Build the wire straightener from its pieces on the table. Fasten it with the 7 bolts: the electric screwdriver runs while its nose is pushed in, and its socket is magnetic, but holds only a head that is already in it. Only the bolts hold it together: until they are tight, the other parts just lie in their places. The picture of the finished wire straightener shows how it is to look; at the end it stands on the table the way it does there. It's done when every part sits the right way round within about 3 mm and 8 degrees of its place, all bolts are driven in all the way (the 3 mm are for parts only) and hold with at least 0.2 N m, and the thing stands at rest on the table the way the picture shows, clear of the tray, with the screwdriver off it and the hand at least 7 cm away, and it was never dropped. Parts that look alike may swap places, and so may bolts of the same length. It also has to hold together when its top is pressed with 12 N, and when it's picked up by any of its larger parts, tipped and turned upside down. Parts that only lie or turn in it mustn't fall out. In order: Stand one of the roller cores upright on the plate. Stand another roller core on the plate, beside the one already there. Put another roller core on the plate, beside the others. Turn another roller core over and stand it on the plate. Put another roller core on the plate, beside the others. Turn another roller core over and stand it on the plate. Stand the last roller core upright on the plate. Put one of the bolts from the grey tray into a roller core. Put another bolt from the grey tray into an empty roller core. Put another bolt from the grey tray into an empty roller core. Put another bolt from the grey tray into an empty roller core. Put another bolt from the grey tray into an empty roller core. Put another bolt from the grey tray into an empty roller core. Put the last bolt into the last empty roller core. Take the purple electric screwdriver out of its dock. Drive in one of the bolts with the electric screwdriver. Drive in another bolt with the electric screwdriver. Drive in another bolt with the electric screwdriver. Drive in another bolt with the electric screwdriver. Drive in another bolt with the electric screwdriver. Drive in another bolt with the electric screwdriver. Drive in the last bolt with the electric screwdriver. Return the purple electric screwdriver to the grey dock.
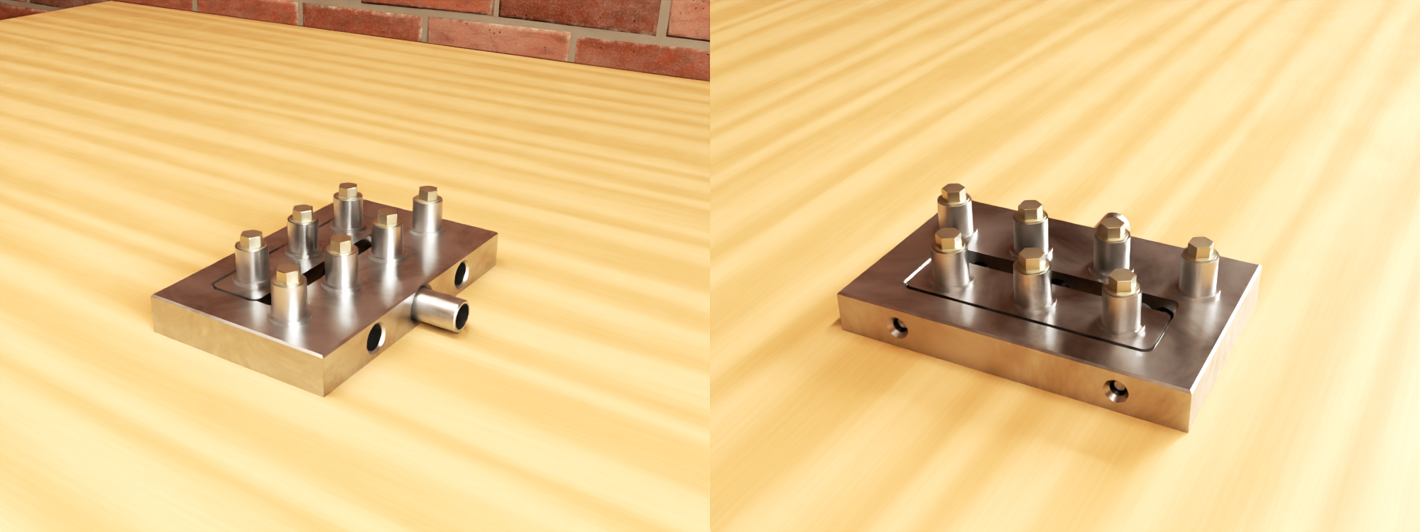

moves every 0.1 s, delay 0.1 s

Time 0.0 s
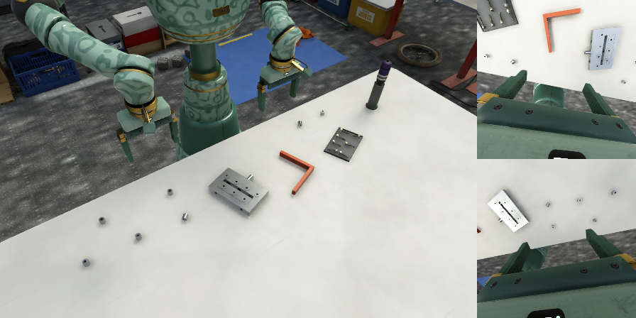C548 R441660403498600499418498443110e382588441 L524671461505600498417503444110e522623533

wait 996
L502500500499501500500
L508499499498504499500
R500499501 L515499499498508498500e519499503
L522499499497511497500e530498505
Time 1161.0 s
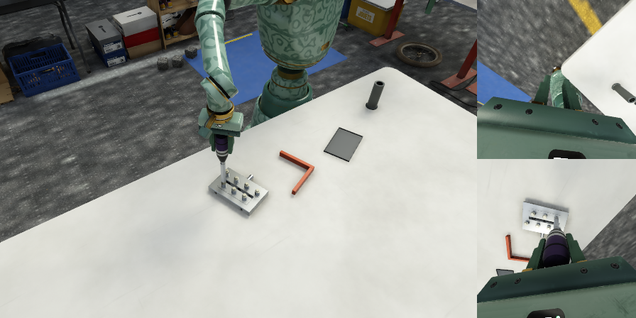C548 R483683423499600501402498518037e478603491 L690667606505600502460503408024e677633673

R500505501
R500505500
hold
R500504500
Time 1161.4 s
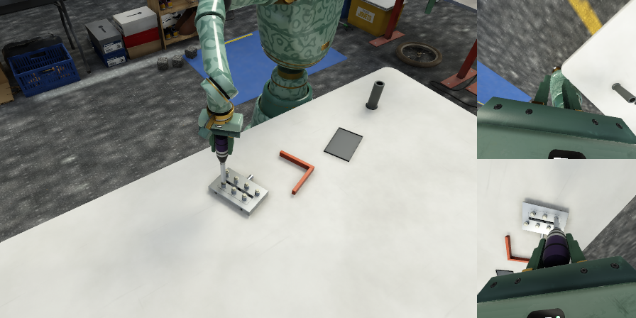C548 R483683423498600502402498518037e478604491 L690668606505600502460503408024e677633673

hold
R500504500
hold
R500503500
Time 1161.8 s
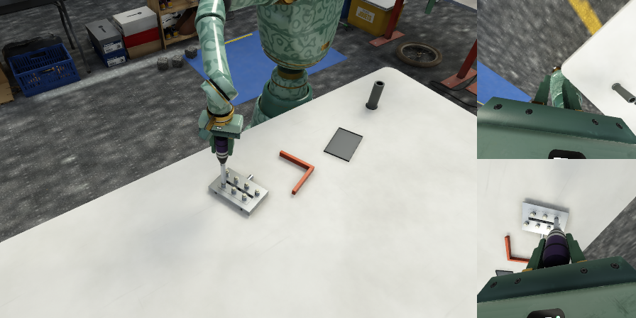C548 R483684423499600501402498518037e478604490 L690667606505600502460503408024e677633673

hold
R500504500
hold
hold
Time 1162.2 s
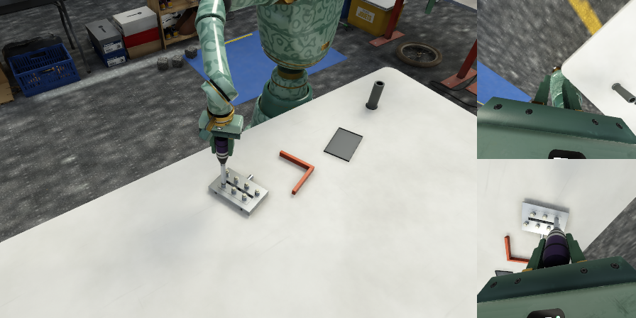C548 R483685423498600502402498518037e478605490 L690667606505600502460503408024e677633673

R499504500
hold
hold
R500504500
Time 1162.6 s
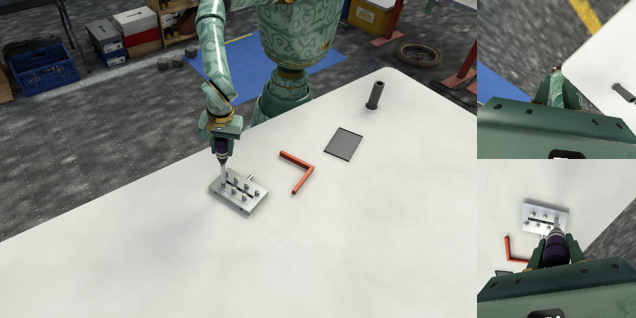C548 R483685423499600501402498518037e478605490 L690668606505600502460503408024e677633673

hold
hold
R500504500
hold
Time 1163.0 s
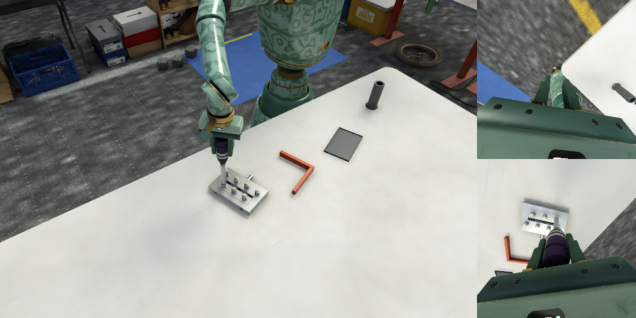C548 R483685423498600501402498518037e478605490 L690668606505600502460503408024e677633673

hold
R500504500
hold
R500504500
